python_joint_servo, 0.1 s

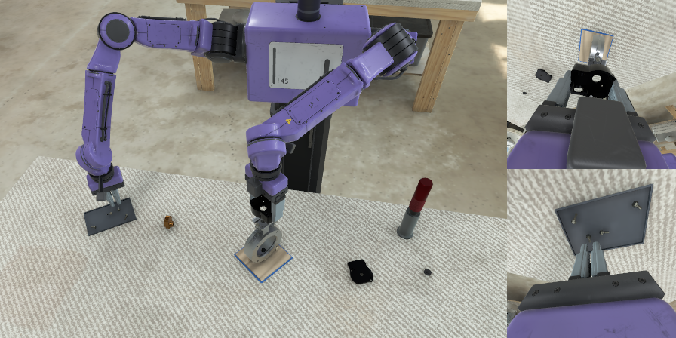R joints 137 60 -13 90 -44 -45 155, 381 -565 40, -5 -2 -100, 49 -87 -1, 9. L joints 122 -9 49 69 -16 -79 35, 516 -70 239, -1 0 -100, -67 -74 1, 68. Torso joints 769. Camera 1136 -5 1008, -69 -10 -72, -12 99 -3
right.servo_j([2.394, 1.045, -0.221, 1.578, -0.765, -0.790, 2.698])
right.gripper.move(0.009)
left.servo_j([2.133, -0.164, 0.850, 1.205, -0.282, -1.387, 0.605])
left.gripper.move(0.068)
torso.move(0.769)

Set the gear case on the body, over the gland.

right.servo_j([2.394, 1.046, -0.221, 1.578, -0.765, -0.790, 2.697])
left.servo_j([2.129, -0.166, 0.848, 1.204, -0.285, -1.382, 0.604])
left.gripper.move(0.058)
